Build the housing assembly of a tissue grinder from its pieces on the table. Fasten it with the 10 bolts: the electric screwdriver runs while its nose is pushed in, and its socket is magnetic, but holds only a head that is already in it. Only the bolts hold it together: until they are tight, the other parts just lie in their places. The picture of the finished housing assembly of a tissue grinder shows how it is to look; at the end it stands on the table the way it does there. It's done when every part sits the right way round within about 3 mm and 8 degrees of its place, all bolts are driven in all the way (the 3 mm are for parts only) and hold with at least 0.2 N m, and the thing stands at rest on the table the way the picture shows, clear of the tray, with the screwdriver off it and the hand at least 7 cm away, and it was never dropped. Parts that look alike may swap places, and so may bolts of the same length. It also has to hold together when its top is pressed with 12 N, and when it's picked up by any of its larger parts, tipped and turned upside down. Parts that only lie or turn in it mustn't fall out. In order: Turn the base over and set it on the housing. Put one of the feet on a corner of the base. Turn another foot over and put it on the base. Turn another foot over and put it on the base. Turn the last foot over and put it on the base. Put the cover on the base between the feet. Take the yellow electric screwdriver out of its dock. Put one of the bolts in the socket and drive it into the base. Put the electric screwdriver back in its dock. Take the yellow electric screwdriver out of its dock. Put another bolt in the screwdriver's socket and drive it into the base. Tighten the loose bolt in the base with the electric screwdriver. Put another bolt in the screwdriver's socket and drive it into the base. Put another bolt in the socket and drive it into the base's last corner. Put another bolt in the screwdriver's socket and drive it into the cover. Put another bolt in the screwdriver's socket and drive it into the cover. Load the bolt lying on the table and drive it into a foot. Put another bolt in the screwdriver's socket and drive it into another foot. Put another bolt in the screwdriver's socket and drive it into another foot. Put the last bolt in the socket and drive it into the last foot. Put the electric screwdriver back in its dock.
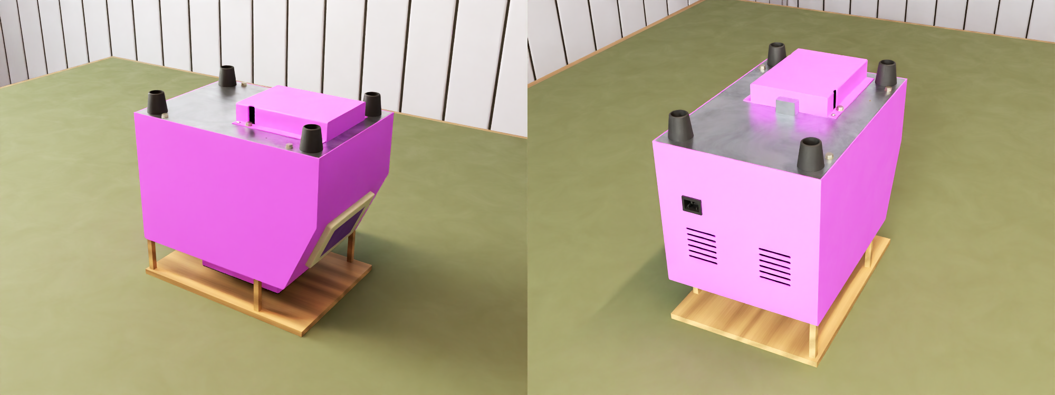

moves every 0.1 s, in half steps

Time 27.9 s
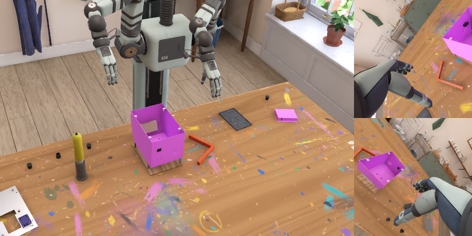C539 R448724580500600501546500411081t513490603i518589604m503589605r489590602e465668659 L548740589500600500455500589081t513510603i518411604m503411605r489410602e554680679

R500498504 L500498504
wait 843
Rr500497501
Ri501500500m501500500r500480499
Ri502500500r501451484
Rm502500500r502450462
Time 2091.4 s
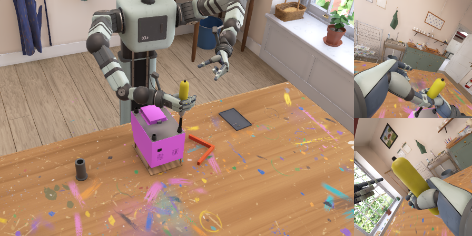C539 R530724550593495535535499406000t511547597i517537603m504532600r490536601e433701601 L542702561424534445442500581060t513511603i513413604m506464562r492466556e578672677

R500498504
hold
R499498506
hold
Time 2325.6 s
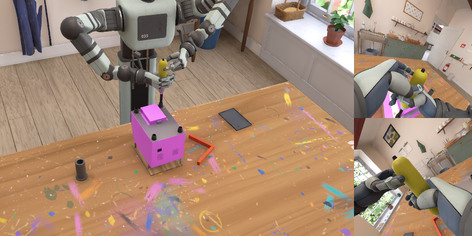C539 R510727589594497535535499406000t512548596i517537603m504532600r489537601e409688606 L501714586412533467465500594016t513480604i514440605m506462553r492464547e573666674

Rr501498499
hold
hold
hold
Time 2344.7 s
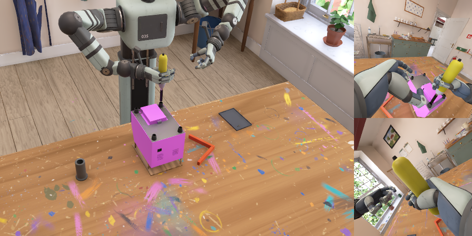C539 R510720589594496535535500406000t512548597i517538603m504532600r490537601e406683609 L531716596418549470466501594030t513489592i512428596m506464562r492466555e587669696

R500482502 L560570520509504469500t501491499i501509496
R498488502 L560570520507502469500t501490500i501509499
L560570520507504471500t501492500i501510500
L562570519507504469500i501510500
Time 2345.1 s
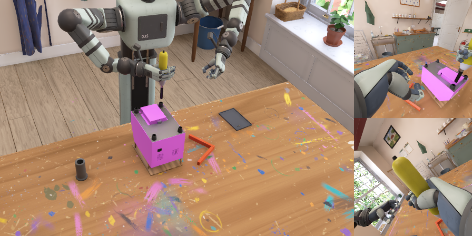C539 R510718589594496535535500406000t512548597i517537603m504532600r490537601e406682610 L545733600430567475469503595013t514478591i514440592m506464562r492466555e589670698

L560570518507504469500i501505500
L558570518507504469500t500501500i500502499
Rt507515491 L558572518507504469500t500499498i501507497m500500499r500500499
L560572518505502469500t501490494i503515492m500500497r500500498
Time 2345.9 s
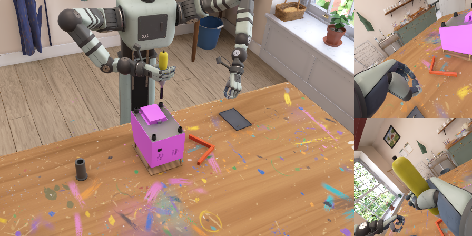C539 R510718589594496535535500406000t512548597i518538603m504532600r490537601e406682610 L573765607467593485477508597001t515472589i516451590m506464560r492466553e590676692

L556572520503506468500m500500502
L556570520503506468500
L556572520503504470500e509540475
Re498506498 L550572517501504474500
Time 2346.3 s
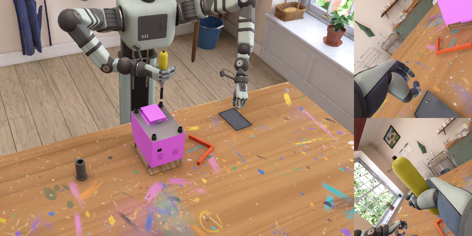C539 R510718589594496535535500406000t512548597i518538603m504532600r490537601e406682610 L586781611489599488483510598005t514474590i515448592m506464562r492466555e591682686

L542570514502502478500
L529566511500502484500
L515558508
Ri498484491 L505546506500500496500
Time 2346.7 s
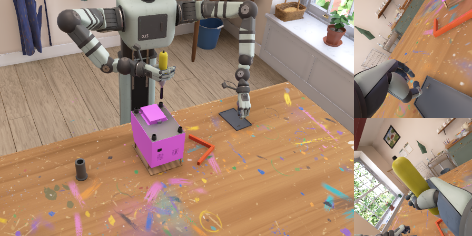C539 R510718589594496535535500406000t512548596i518538603m504532600r490537601e405682609 L593795613500599489486511598005t514474590i515448592m506464562r492466555e593692681

Rt507514492 L500530502
L498516502
L498506502
hold
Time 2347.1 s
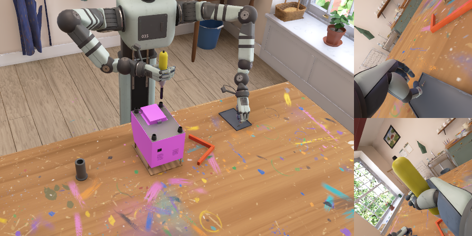C539 R510718589594496535535500406000t512548597i517537603m504532600r490537601e405682609 L594801613501599489486511598005t514474590i515448592m506464562r492466555e593696679

hold
Ri498485492
hold
hold
hold
hold
hold
Ri498484491
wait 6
Ri498485492
hold
hold
hold
hold
hold
Ri498484491
hold
hold
L500500502
L500504502500502500500
L500510502
Ri498485492 L500520502500504500500
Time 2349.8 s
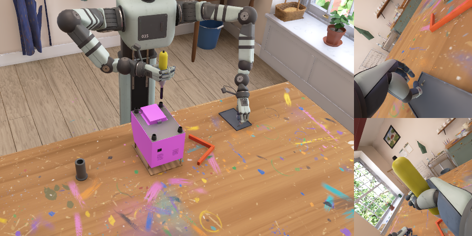C539 R510718589594496535535500406000t512548597i517537603m504532600r490537601e405682609 L594802613501599489487511598005t514474590i515448592m506464562r492466555e593697679

L500526502500504500500
L500526502500504500500
L498522502
L498516502
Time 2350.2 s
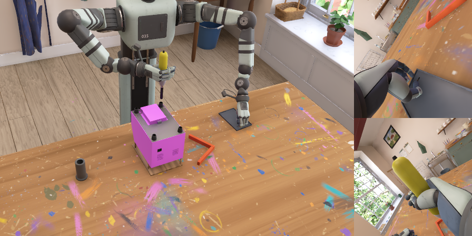C539 R510718589594496535535500406000t512548597i518538603m504532600r490537601e405682609 L594808613500599489489511599005t514474590i515448592m506464562r492466555e593702677

L498510502
Ri498484491 L498504502
L498502502500502500500
hold
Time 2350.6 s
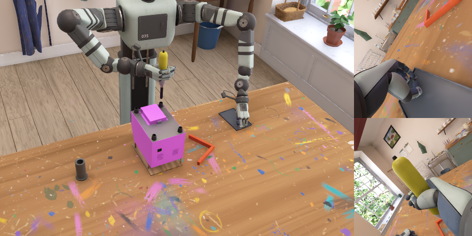C539 R510718589594496535535500406000t512548597i517538603m504532600r490537601e405682609 L594810613501599489489511599005t514473590i515448592m506464562r492466555e593703677

hold
Lt501501501
Lt501501502
hold
Ri498485492
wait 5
Ri498484491
hold
hold
hold
hold
R502496502 Lt500499501i500502500
R508492503 L498506502t500499500i500501500
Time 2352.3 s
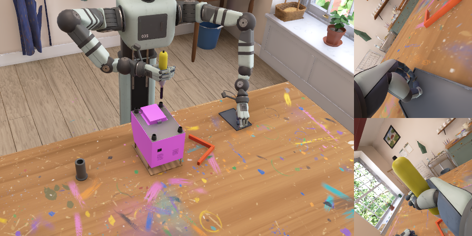C539 R510718589594496535535500406000t512548597i517537603m504532600r490537601e405682609 L594809613500599489490511599005t514473590i515448592m506464562r492466555e592703677

R517486504i498485492 Lt501497499i501503499m500500499r500500499
R531478505 Lt501495498i501505497m500500497r500500497
R545472505 Lt501497499i501504498
R555466508 Lt500497500i500503499m500500497r500500498
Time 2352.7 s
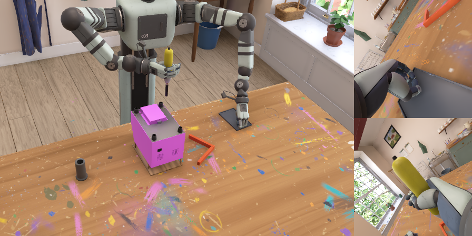C539 R515715590594496535535500406000t512548597i518538603m504532600r490537601e410679609 L594810613500599489490511599000t515469588i516452590m506464560r492466553e592704676

R561462509 Lt500497500i500502500m500500497r500500498
R562460511 Li500502500r500500498
R562458511 Lt500497500i500503500m500500497r500500498
R562460511i498484491 Lr500500498
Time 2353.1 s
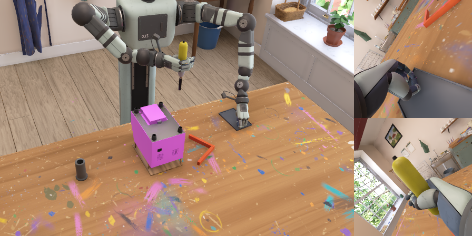C539 R529707591593496535535500406000t512548597i518538603m504532600r490537601e421673610 L594810613500599489490511599000t515467588i516454589m506464557r492466551e592704676

R562462511 Lt501497499i501503499m500500497r500500498
R563460509 Lt500499500i500502500m500499498r500499498
R563458507 Lt500498500
R561460507 Li500503499
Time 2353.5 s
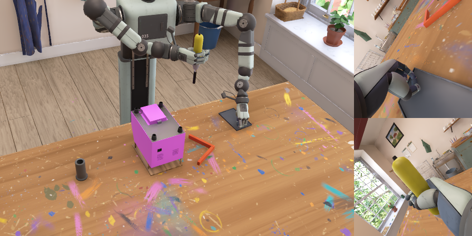C539 R545698593593496535535500407000t512548597i517537603m504532600r490537601e432668613 L594810613500599489490511599000t515466589i516455590m506463554r492465548e592704676

R557462508498500502500 Lt500499500i500502500m500500501r499499500
R551466507 Lr500499501
R541470506 Lm500500502
R529478507i498485492 Lr500500501
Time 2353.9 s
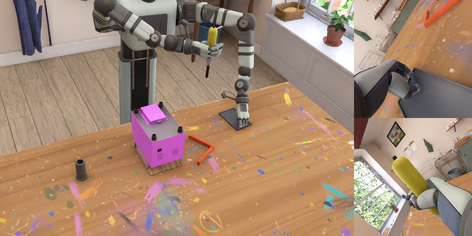C539 R557691594593497536536500407000t512548597i517537603m504532600r490537601e441666616 L594810613500599489490511599000t515466589i516455590m506463555r492464548e592704676

R515486504
R504492502
Rr500499499 Lr500500501
hold
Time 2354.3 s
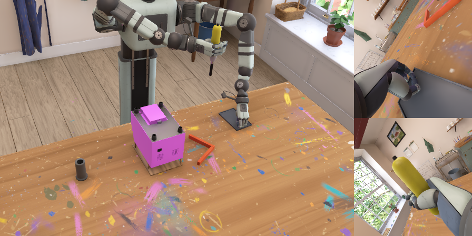C539 R559689595593497536536500407000t512548597i518538603m504532600r490537600e443665616 L594810613500599489490511599000t515466589i516455590m506463556r492465549e592704676

L498500504
Ri498484491
hold
hold
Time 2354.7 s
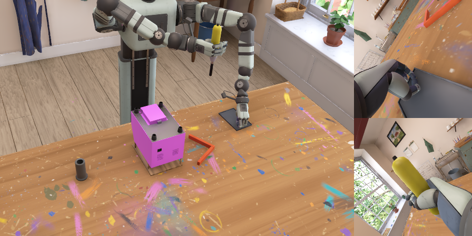C539 R559689595593497536536500407000t512548597i517537603m504532600r490537600e443665616 L594810613500599489490511599000t515466589i516455590m506463556r492465550e592703676

hold
Li500502499
L498498504
hold
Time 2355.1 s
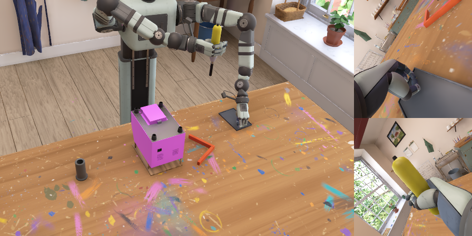C539 R559689595593497536536500407000t512548597i517537603m504532600r490537600e443665616 L594810613500599489490511599000t515466589i516455590m506463556r492465550e592703677

L498498502t501497500i501503499
L498496502t501497499r500500499
L498494502t501496499i501504498m500500499
L498492500t500495498i500505497m500500498r500500498
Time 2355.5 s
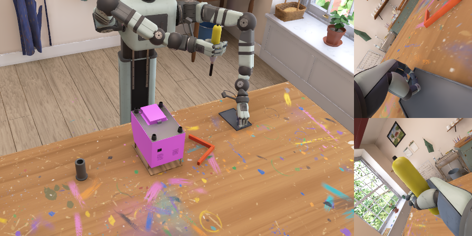C539 R559689595593497536536500407000t512548597i517537603m504532600r490537600e443665616 L595809613500599489490511599000t515466590i516455591m506463555r492465549e593703677

Rr500499500 L498488500r500499498
L498482502i501505497m500499498
L498476502
L498472502
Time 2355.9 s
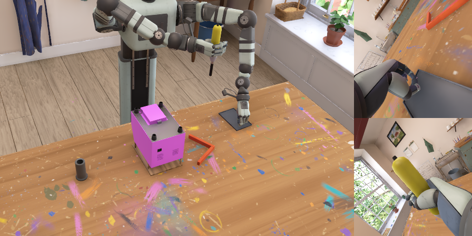C539 R559689595593497536536500407000t512548597i517537603m504532600r490537601e443665616 L595806613500599489490511599000t515466590i516455591m506462553r492464547e593700678

L496474502
L498484500
L498492500
hold
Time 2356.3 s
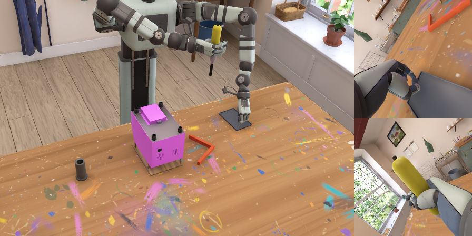C539 R559689595593497535536500407000t512548597i517537603m504532600r490537601e443665616 L595803613500599489490511599000t515466590i516455591m506462553r492464547e593697679

hold
Ri498485492
hold
hold
hold
Ri498484491
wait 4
Ri498485492
hold
hold
hold
Ri498484491
hold
hold
hold
L496498502500502498500
Ri498485492 L496498504500508498500
L497498508500518500500
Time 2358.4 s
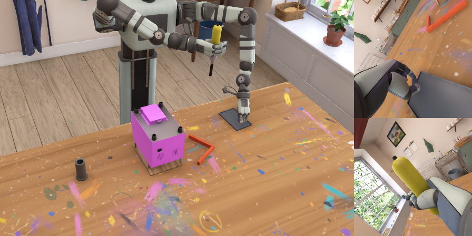C539 R559689595593497535536500407000t512548597i518538603m504532600r490537601e443665616 L594803614501599489494511599000t515466590i516455591m506462553r492464547e593697679

L497500510500526500500
L497500512500532500500
Ri498484491 L497500512500536500500
Rt506514492 L495500513500538500500e505516506
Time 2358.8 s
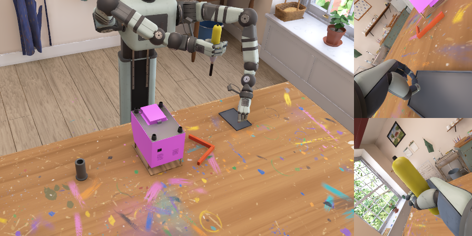C539 R559689595593497536536500407000t512548597i517538603m504532600r490537601e443665616 L594804616498599490519511598000t515466590i516455591m506462553r492464547e593699679

L495498513500540500500
L495498513500540500500
L495498511500538500500
L493500513500538500500
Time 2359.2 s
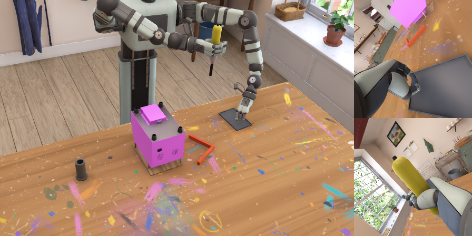C539 R559689595593497536536500407000t512548597i517537603m504532600r490537601e443666617 L594804618495599490546511588000t515466590i516455591m506462553r492464547e594701679

L495500511500538500500
L495500511500538502500t501496498
Rr501498499 L495498511500538502500
Ri498485492 L495498513500538500500
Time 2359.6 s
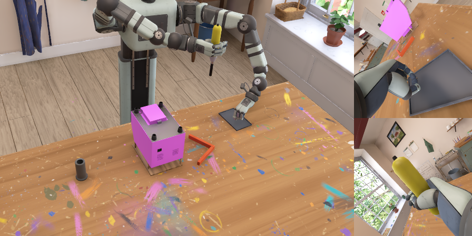C539 R559689595593497535535500407000t512548597i517537603m504532600r490537601e443666617 L593804620492599492567511573000t515466590i516455591m506462553r492464547e593706677

L495500511500538500500
L493500511500538500500
Rr500498499 L493500513500538500500
Ri498484491 L495498513498538500500
